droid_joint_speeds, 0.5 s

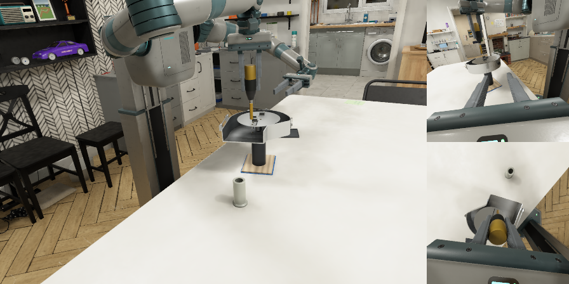R joints 101 31 -89 117 -79 91 -29, 505 -98 327, 0 1 -100, -90 -43 0, 36. L joints 53 69 -78 93 -18 72 -111, 468 275 209, -17 -97 -16, -98 18 1, 50. Torso joints 741. Base. Camera 925 -927 563, -52 74 -42, 83 55 -8

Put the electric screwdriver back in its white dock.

[0.00, 0.30, -0.12, 0.01, -0.07, -0.03, 0.62, 0.80, 0.00, 0.00, 0.01, -0.01, 0.00, 0.02, 0.00, 0.61, -0.004, 0.000, 0.000, 0.000]
